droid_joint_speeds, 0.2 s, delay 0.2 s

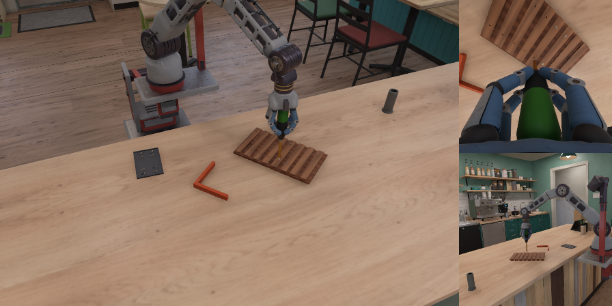R joints -22 39 82 1 57 -52, 902 252 172, 4 3 -100, 29 96 4, 7, tips 20 -10 145, 18 13 146, -18 12 145, -18 -11 145. Torso joints 355. Base. Camera 1757 -284 928, -70 28 -66, 38 93 0

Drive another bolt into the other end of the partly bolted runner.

[-0.01, -0.01, 0.05, 0.00, -0.04, 0.01, 1.00, 0.000, 0.000, 0.000, 0.000, 0.000, 0.000, 0.000, 0.000, 0.000, 0.000, 0.000, 0.000, 0.000, 0.000, 0.000, 0.00]
